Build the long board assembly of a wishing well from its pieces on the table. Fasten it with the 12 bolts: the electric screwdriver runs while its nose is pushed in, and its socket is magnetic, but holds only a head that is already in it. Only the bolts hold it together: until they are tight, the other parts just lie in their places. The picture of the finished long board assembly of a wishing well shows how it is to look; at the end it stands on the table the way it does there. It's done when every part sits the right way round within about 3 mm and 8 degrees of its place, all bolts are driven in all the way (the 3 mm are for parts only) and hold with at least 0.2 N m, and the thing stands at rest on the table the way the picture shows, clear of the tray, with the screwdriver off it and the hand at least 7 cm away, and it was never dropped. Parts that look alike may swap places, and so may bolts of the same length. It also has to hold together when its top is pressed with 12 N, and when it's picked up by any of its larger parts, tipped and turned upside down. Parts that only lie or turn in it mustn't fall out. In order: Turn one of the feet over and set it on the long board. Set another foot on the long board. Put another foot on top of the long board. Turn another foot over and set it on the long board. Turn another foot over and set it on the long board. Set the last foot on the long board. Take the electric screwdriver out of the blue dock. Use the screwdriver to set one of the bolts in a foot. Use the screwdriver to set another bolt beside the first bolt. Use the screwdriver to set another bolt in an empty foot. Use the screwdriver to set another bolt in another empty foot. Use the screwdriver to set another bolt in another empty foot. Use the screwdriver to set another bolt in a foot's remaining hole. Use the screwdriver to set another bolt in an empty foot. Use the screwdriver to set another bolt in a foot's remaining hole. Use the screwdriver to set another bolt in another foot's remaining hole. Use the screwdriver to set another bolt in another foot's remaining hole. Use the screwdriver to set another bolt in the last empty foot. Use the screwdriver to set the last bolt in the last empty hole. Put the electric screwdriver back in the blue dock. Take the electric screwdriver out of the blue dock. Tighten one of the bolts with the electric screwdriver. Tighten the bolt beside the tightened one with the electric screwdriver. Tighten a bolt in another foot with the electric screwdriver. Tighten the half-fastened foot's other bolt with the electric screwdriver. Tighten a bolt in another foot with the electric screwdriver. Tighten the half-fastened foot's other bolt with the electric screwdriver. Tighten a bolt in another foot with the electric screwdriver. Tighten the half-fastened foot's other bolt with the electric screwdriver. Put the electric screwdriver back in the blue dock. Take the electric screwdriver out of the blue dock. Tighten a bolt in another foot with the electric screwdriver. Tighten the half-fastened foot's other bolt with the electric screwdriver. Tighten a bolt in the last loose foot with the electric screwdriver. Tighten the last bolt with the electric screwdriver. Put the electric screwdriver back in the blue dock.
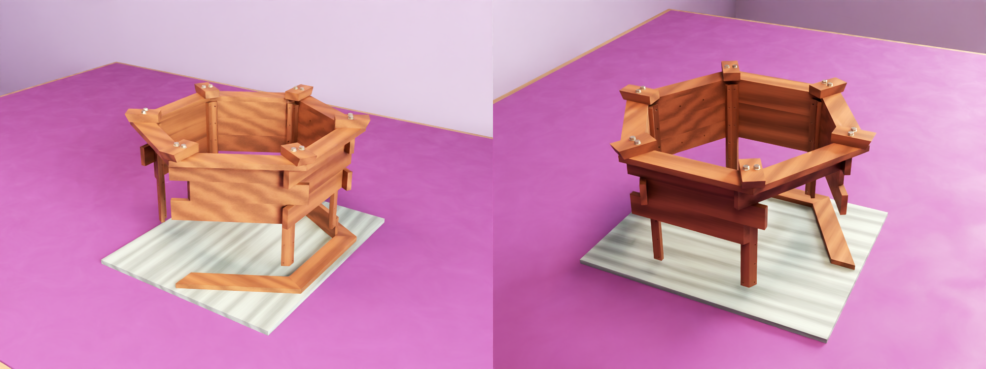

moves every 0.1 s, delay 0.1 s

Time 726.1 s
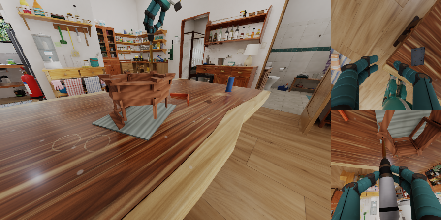C526 R481470397449585517461495408021t500480645i512517646m488518646e562435334 L351487189500600500520500598033t500526646i512476647m488476646e398448134 E456525

hold
hold
hold
hold
hold
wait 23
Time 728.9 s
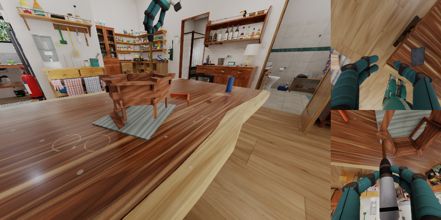C526 R481470397449585517461495408021t500480645i512517646m488518646e561435334 L351487189500600500520500598033t500526646i512476647m488476646e398448134 E456525

hold
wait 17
R501500499
R502502499
R504504499
R504504499
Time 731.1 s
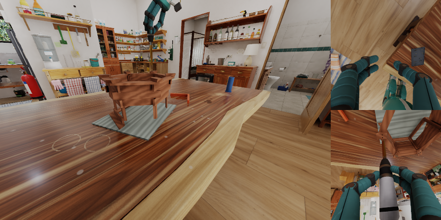C526 R482470397449585517461495408021t500480645i512517646m488518646e562435334 L351487189500600500520500598033t500526646i512476647m488476646e398448134 E456525

R502503500
R500503500
R500503500
R500503500
R500503500
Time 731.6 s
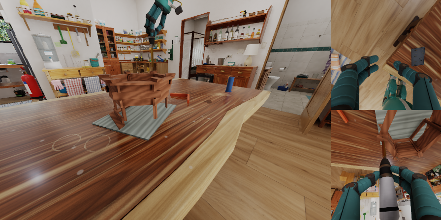C526 R483473397449585517461495408021t500480645i512517646m488518646e564436334 L351487189500600500520500598033t500526646i512476647m488476646e398448134 E456525

R500504500
R500506500
R500508501
R501509501
R500508501
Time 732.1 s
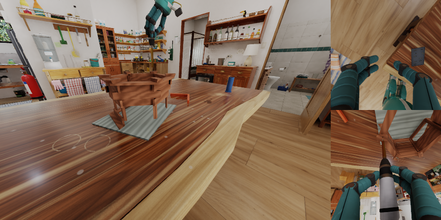C526 R482474397449584517461495408021t500480645i512517646m488518646e564436335 L351487189500600500520500598033t500526646i512476647m488476646e398448134 E456525

R500503499
R500504499
R500505500
hold
hold
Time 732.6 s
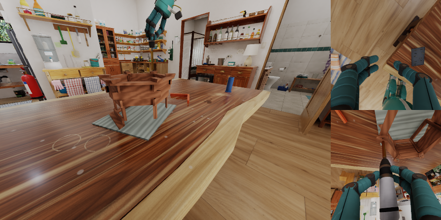C526 R482476397449584517461495408021t500480645i512517646m488518646e564437335 L351487189500600500520500598033t500526646i512476647m488476646e398448134 E456525

R501504501
hold
R500505501
R500504500
R500504500
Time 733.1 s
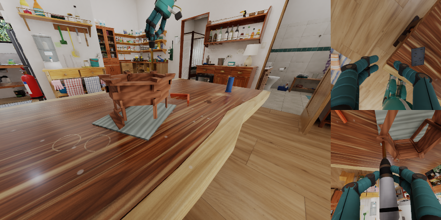C526 R482476397449584517461495408021t500480645i512517646m488518646e564437335 L351487189500600500520500598033t500526646i512476647m488476646e398448134 E456525

hold
hold
hold
hold
hold
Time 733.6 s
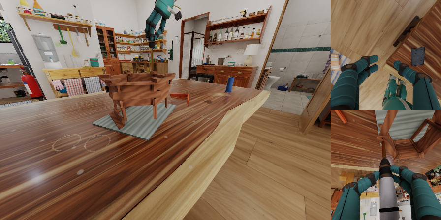C526 R482476397449584517461495408021t500480645i512517646m488518646e564437335 L351487189500600500520500598033t500526646i512476647m488476646e398448134 E456525

hold
hold
hold
R500501500
R500499500
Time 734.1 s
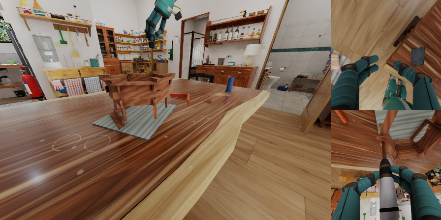C526 R482476397449584517461495408021t500480645i512517646m488518646e564437335 L351487189500600500520500598033t500526646i512476647m488476646e398448134 E456525

R500496500
R501492500
R499488500
R497486500
R496490501
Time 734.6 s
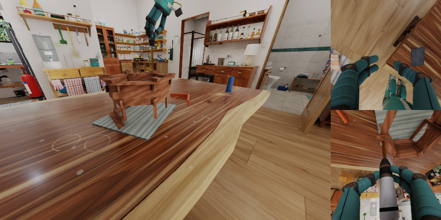C526 R482473397449585517461495408021t500480645i512517646m488518646e564436334 L351487189500600500520500598033t500526646i512476647m488476646e398448134 E456525

R496492502
hold
R500498500
hold
R500499500
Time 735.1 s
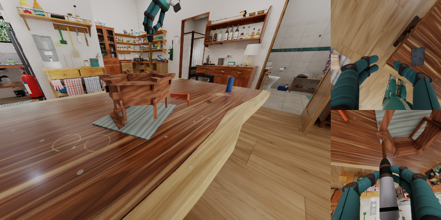C526 R481470398449585517461495408021t500480645i512517646m488518646e561435335 L351487189500600500520500598033t500526646i512476647m488476646e398448134 E456525

hold
hold
hold
hold
hold
hold
hold
hold
hold
hold
hold
hold
hold
hold
hold
hold
Ri500481492
hold
hold
hold
Rm500478490
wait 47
B501502502
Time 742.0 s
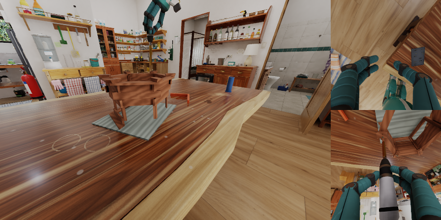C526 R481470398449585517461495408021t500480645i512517646m488518646e561435335 L351487189500600500520500598033t500526646i512476647m488476646e398448134 E456525

B503506507
B505511514
B507516522
Rm500479491 B509521528
B511525533
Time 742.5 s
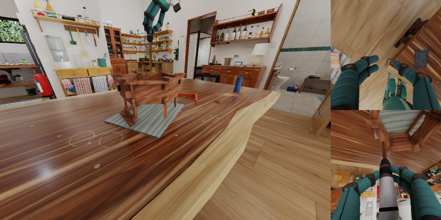C526 R481470398449585517461495408021t500480645i512517646m488518646e563435334 L351487189500600500520500598033t500526646i512476647m488476646e398448135 E456525

B513529537
B514532541
B515535545
B516536547
B516537548
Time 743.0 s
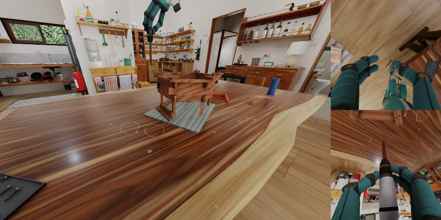C526 R481470398449585517461495408021t500480645i512517646m488518646e565435334 L351487189500600500520500598033t500526646i512476647m488476646e399448136 E456525

B516537548
B515536547
B515535546
B514533543
B513530540
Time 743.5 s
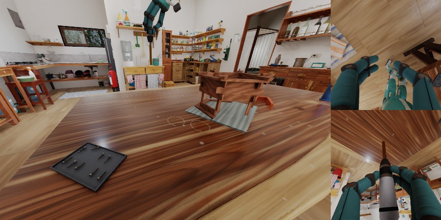C526 R481470398450585517461495408021t500480645i512517646m488518646e565435335 L351487189500600500520500598033t500526646i512476647m488476646e399448136 E456525

B512527535
B510523530
B508518524
B506513518
B504508511
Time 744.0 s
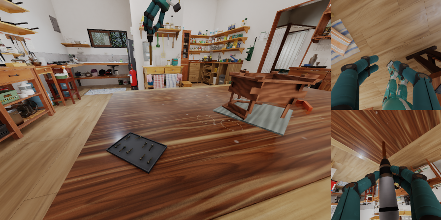C526 R481470398450585517461495408020t500480645i512517646m488518646e563435335 L351487189501600500520500598033t500526646i512476647m488476646e399448135 E456525

hold
hold
hold
hold
hold
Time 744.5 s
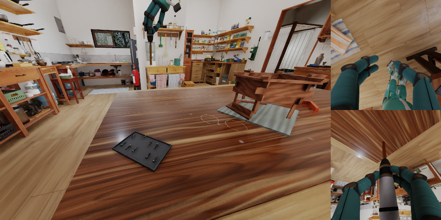C526 R481470398449585517461495408020t500480645i512517646m488518646e561435335 L351487189500600500520500598033t500526646i512476647m488476646e398448134 E456525

hold
hold
hold
hold
hold
hold
hold
hold
hold
hold
hold
hold
hold
hold
hold
hold
hold
hold
hold
hold
hold
hold
hold
Rt500525489
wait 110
B502503500
B505509500
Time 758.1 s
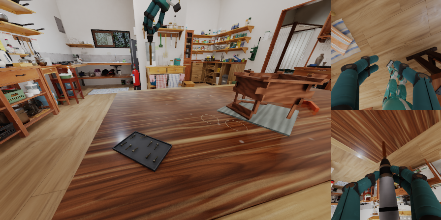C526 R481470398449585517461495408020t500480645i512517646m488518646e561435335 L351487189500600500520500598033t500526646i512476647m488476646e398448134 E456525

B508515500
B511520500
B514524500
B517528500
B518531500
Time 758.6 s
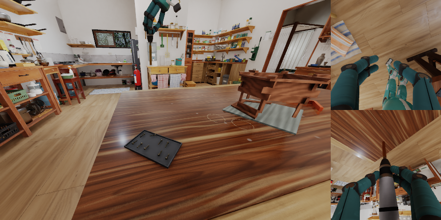C526 R481470398449585517461495408020t500480645i512517646m488518646e561435335 L351487189500600500520500598033t500526646i512476647m488476646e398448134 E456525

B519533500
B521535501
B522536501
B521536500
B520536500
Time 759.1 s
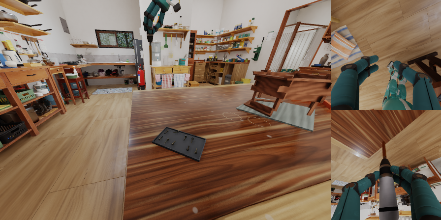C526 R481470398449585517461495408020t500480645i512517646m488518646e561435335 L351487189500600500520500598033t500526646i512476647m488476646e398448134 E456525

B519534500
B518531500
B517528500
B515525500
B512520500
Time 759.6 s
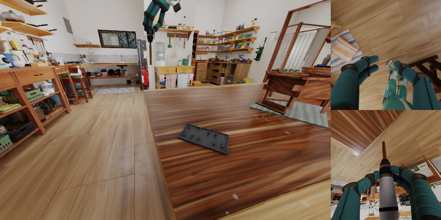C526 R481470398449585517461495408020t500480645i512517646m488518646e561435335 L351487189500600500520500598033t500526646i512476647m488476646e398448134 E456525

B509515500
B505510500
B502504500
hold
hold
